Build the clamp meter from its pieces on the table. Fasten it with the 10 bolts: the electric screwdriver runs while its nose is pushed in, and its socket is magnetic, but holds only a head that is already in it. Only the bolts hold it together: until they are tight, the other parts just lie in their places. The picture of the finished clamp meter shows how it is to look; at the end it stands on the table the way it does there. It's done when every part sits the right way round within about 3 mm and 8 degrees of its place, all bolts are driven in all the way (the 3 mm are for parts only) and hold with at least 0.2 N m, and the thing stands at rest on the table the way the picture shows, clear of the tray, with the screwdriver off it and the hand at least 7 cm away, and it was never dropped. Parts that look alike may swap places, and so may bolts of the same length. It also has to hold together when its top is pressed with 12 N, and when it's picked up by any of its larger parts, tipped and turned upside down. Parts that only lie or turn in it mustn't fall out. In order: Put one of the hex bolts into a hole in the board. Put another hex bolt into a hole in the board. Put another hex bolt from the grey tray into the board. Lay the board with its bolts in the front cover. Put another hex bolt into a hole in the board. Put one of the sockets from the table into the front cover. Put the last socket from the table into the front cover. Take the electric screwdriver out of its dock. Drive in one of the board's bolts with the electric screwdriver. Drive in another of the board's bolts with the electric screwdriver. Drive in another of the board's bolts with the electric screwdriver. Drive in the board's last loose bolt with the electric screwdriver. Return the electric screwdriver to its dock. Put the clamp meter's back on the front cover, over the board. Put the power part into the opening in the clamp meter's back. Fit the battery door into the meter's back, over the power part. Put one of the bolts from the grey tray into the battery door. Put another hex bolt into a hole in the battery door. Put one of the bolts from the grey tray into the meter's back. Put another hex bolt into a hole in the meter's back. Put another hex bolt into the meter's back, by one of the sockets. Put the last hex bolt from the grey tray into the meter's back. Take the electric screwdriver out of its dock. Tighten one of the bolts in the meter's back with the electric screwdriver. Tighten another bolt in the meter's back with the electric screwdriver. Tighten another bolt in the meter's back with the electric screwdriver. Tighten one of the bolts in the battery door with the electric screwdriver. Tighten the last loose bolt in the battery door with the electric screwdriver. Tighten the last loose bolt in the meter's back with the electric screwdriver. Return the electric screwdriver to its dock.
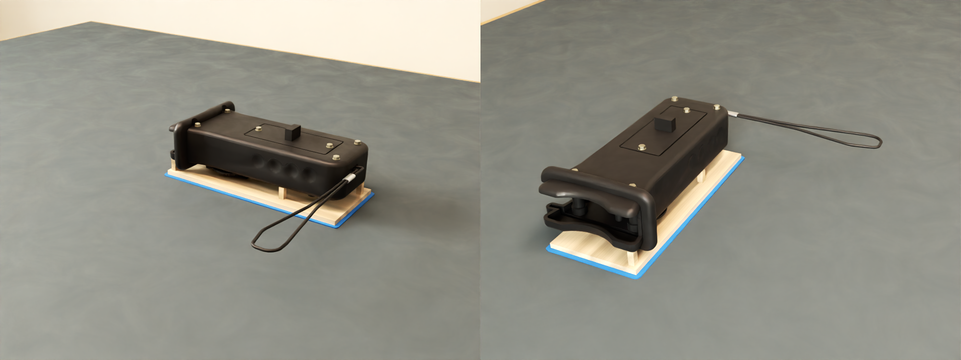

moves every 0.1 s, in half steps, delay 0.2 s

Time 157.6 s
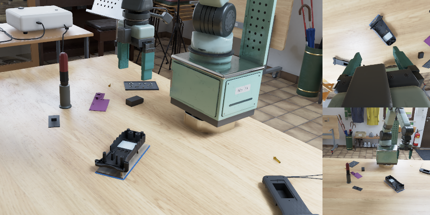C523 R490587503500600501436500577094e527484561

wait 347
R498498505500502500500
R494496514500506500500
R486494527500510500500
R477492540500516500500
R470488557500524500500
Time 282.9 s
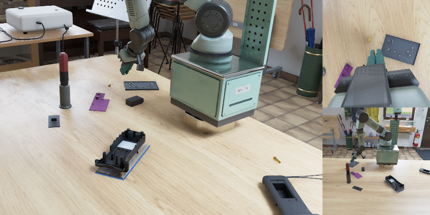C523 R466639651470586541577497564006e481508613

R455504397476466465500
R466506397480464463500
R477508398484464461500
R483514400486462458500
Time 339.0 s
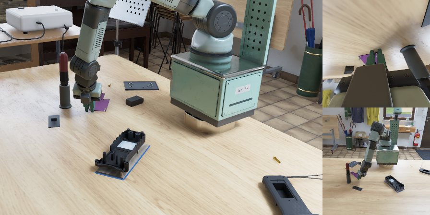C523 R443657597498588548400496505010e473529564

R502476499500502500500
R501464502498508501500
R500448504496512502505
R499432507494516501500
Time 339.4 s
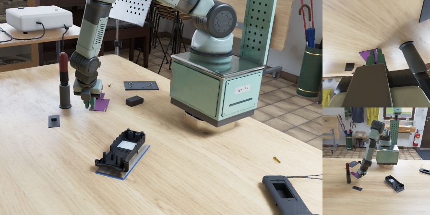C523 R444653597499588548400495506010e474524566

R501422511494520501500
R502412514492526502500
R505410515490532503500
R506420517487538506500
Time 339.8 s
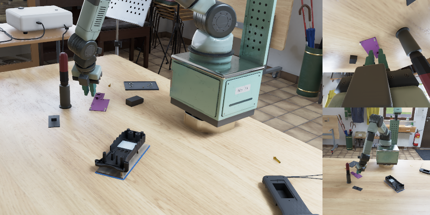C523 R444638599504590544402495519015e480510576

R507434519488544508503
R507454523486550509500
R505470524486554511500
R506486526486556513500
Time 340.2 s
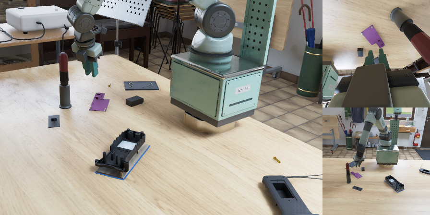C523 R445621603511594531415492552018e487500587

R504496527489558514500
R502506528490558516500
R501516526493556519500
R503534525495552518500
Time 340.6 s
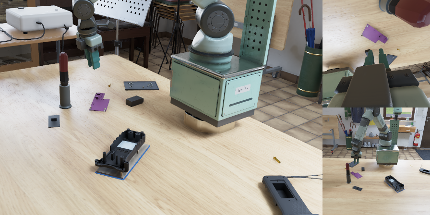C523 R446619608512597519442491581018e489497594

R503552525497550517500
R505568524498542514500
R505580520500538513500
R506582517501532511500
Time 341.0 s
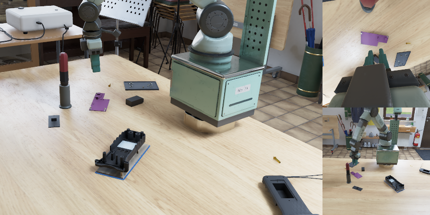C523 R447628614505599513478488597018e485502596

R505580515500524509500
R502568513501516506500
R500554504500512504500
R500534500
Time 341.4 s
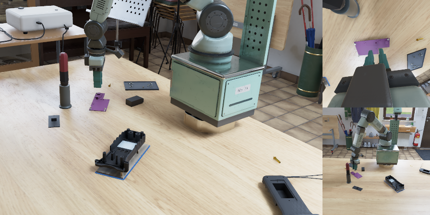C523 R448645617500599512500488599018e475513598

R500520500501502502500
hold
R498502501
hold
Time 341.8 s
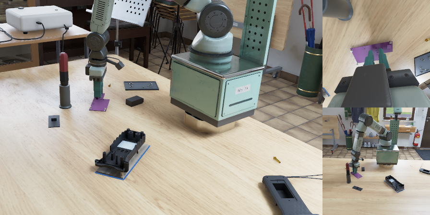C523 R448652618499599513505487599018e473517598

hold
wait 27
R500506500
R497516504501500497500
R496520506
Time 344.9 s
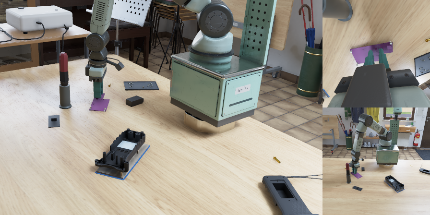C523 R448653618499599513505487599018e472518598

R499514503501500497500
hold
hold
hold
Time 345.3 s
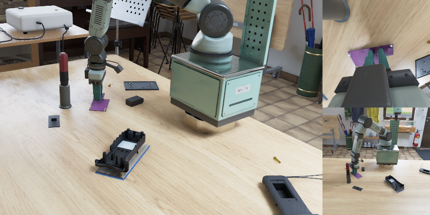C523 R447656618501599513504486599018e471521597

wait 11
R500500500500500500482
hold
hold
hold
hold
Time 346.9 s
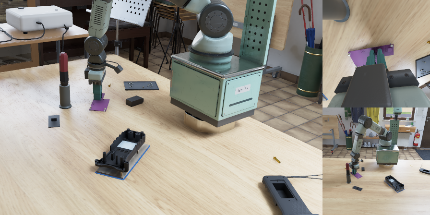C523 R448656618501599514505486599004e471521597

hold
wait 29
R500496500
R500492500
R500486500
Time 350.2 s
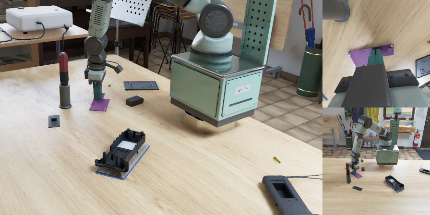C523 R448655618501599514505486599003e471520597

R500482500
R500476496500496500500
R498472487500492500500
R494462474500484500500
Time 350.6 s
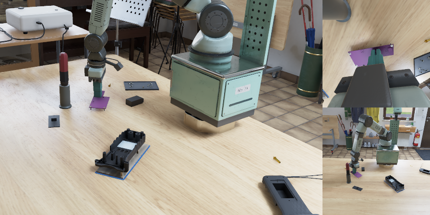C523 R448652618501599514503486599003e473517597

R492454460499474498500
R491442444497460499500
R494438436497452499500
R498436423497446499500
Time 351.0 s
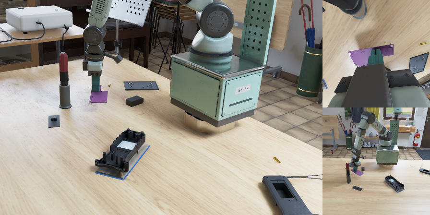C523 R446642610499599513484487598003e478509593

R501442415497442499500
R501454411497438499500
R501466406496436497500
R507480403498434496500
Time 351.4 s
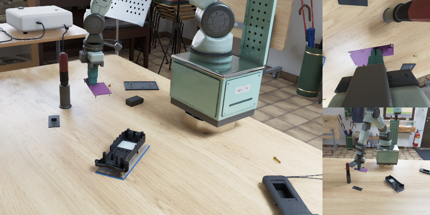C523 R446629592494599509444489582003e488499588

R511488404498434496500
R518492400496434497500
R522496403496434497500
R527500405498432496500
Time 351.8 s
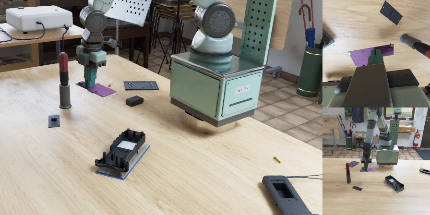C523 R449626569493600504409492540003e491497583

R532502409498434496500
R539500410498434496500
R543500415501434497500
R548504419501434497500
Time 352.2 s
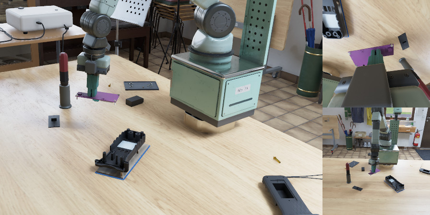C523 R455626551494600500400494497003e491498578

R550508425501436497500
R553514426501434497500
R556520427501432497500
R558528432501434497500
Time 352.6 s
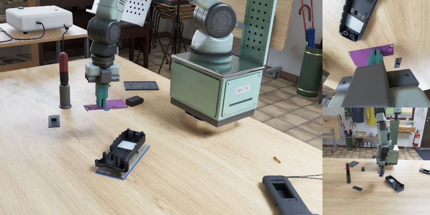C523 R467628532496600499417497444003e491500571

R561532437501436497500
R562536444501442497500
R554538452502450499500
R543534459502460499500
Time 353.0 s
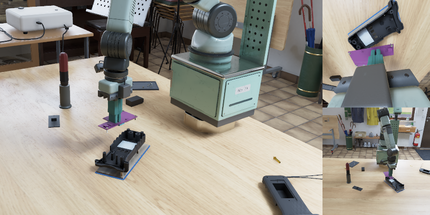C523 R478635520499600499447498415003e490506561

R526524472502472499500
R515516484500484500500
R508510494500494500500
R504504498500498500500
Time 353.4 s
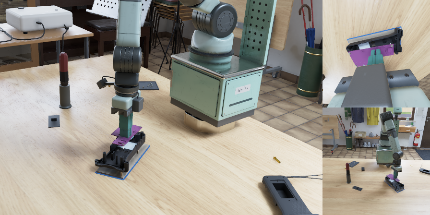C523 R485640514499600500467500406003e490511553

hold
hold
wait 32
R499506498
R500522496
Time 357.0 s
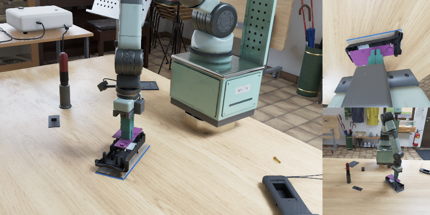C523 R485641513499600500468500405003e490511553

R502534495502500499500
R500526496
hold
hold
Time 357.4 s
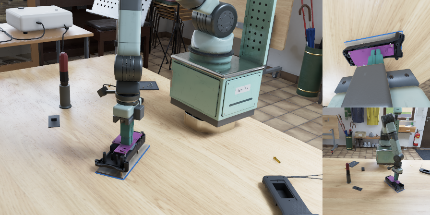C523 R485646512500600501468500405003e489515549

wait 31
R500506500
R500518500
R500526500
R500518500
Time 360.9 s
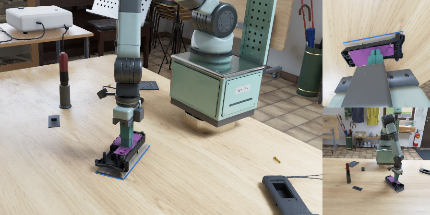C523 R485648512500600501468501405003e489517548

hold
R500500500
hold
hold
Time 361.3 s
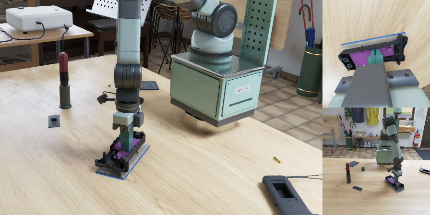C523 R485651512499600501468500405003e489518547

hold
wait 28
R500500500499500498500
R500500500498500496500
hold
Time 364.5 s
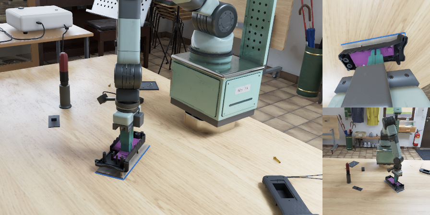C523 R485651512500600500468500405003e488519547

hold
hold
hold
hold
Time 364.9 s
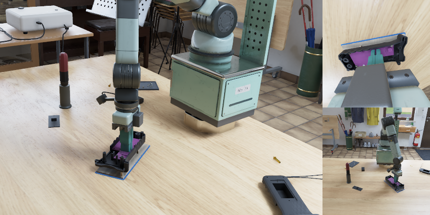C523 R485651512501600500468500405003e487519548

hold
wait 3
R500502500
hold
hold
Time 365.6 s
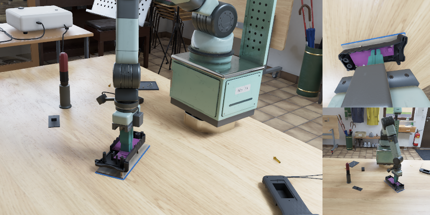C523 R485651512501600500468500405003e487519548

hold
hold
hold
R500502500
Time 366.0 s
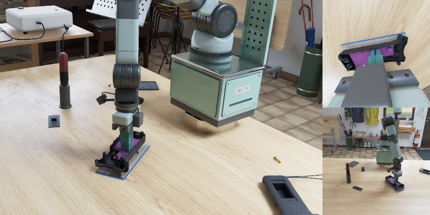C523 R485651512501600500468500405003e488519548

hold
hold
hold
hold
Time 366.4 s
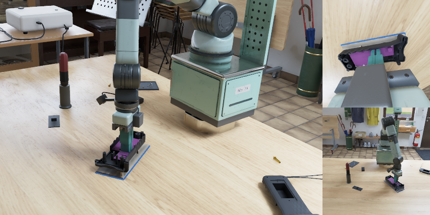C523 R485651512501600500468500405003e488519548

hold
hold
R501500502
hold
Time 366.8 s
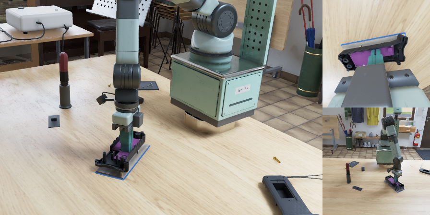C523 R485651512501600500468500405003e488519548

R500502500
hold
hold
hold
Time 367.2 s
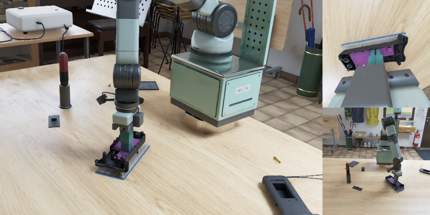C523 R485651512501600500468500405003e488519548

hold
hold
R500500500
hold
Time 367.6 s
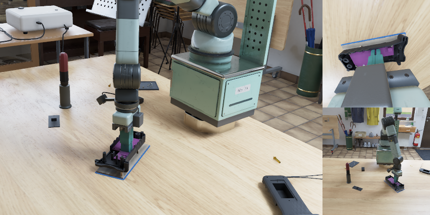C523 R485651512501600500468500405003e488519548

hold
hold
hold
hold
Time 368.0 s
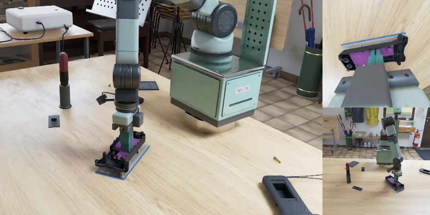C523 R485651513501600500468500405003e488519548

hold
hold
hold
hold
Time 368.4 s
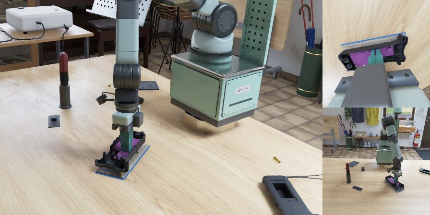C523 R485651512501600500468500405003e488519548

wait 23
R500502500
hold
hold
hold
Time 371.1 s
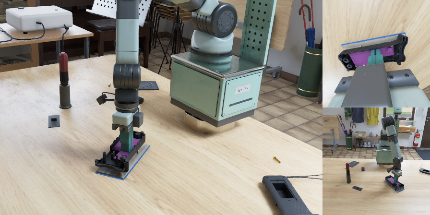C523 R485651512501600500468500405003e488519548

R499500498499500498500
hold
R500502500
hold
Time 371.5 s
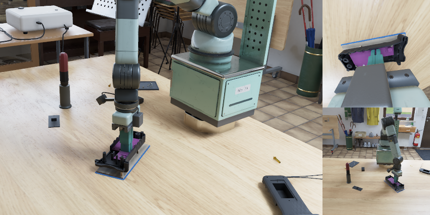C523 R485651512502600500468500405003e487519549

hold
hold
R500500500
hold
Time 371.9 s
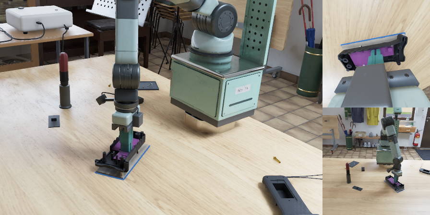C523 R485651512501600499468500405003e487519548

R501502502
R500502500
hold
hold
